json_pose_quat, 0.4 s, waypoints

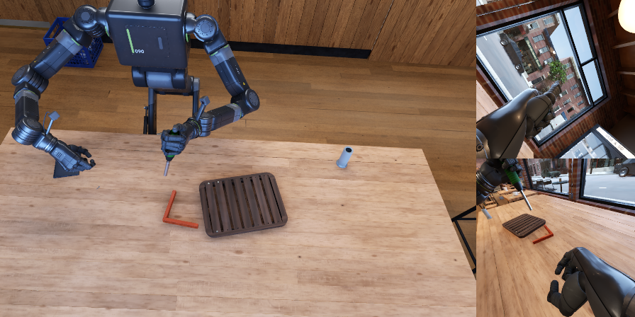R 496 -161 898, -44 48 -76, 81 58 -9, 4, tips 17 33 106, 18 61 108, 7 43 73, -10 41 64, -21 39 59. L 577 112 1147, 31 -87 37, -90 -40 -19, 0, tips 66 -94 79, 22 -38 73, 5 -35 71, -11 -29 64, -28 -40 73. Base. Camera 1212 330 1881, -61 3 -79, -2 100 6
{"right": {"position": [0.496, -0.161, 0.898], "rotation": [0.328, -0.441, -0.827, -0.118], "gripper": 0.004, "thumb": [0.017, 0.033, 0.106], "index": [0.018, 0.061, 0.108], "middle": [0.007, 0.043, 0.073], "ring": [-0.010, 0.041, 0.064], "little": [-0.021, 0.039, 0.059]}, "left": {"position": [0.577, 0.112, 1.147], "rotation": [0.404, 0.423, -0.368, 0.722], "gripper": 0.000, "thumb": [0.066, -0.094, 0.079], "index": [0.022, -0.038, 0.073], "middle": [0.005, -0.035, 0.071], "ring": [-0.011, -0.029, 0.064], "little": [-0.028, -0.040, 0.073]}, "base": [0.000, 0.000, 0.000]}

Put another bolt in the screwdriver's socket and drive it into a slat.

{"right": {"position": [0.539, -0.176, 0.795], "rotation": [0.095, -0.425, -0.899, -0.044], "thumb": [0.017, 0.033, 0.107], "index": [0.018, 0.060, 0.107], "middle": [0.006, 0.043, 0.074], "ring": [-0.010, 0.040, 0.066]}, "left": {"position": [0.576, 0.112, 1.148], "rotation": [0.404, 0.424, -0.369, 0.722], "thumb": [0.064, -0.095, 0.079], "index": [0.022, -0.040, 0.068], "middle": [0.005, -0.038, 0.065], "ring": [-0.011, -0.032, 0.059], "little": [-0.028, -0.040, 0.071]}}
